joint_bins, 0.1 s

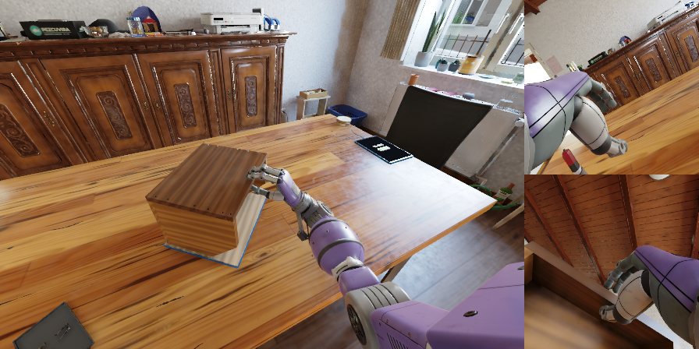R joints 46 14 11 60 140 -77 -113, 577 -202 200, 65 76 0, -3 2 100, 29, tips 15 25 124, 24 69 126, 6 69 125, -10 40 66. L joints 31 56 14 121 50 -55 23, 539 351 303, 51 -13 -85, -86 0 -52, 56, tips 15 -11 124, 24 -82 125, 7 -82 125, -10 -40 67. Torso joints 432. Base. Head -25 38. Camera 164 -37 567, 72 -34 -61, -43 -90 0

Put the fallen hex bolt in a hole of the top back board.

127 129 129 129 128 128 129 77 128 128 128 128 128 128 128 128 128 128 128 128 128 128 128 128 128 128 128 149 128 128 128 128 128 128 128 128 128 128 128 128 128 128 128 128 128 128
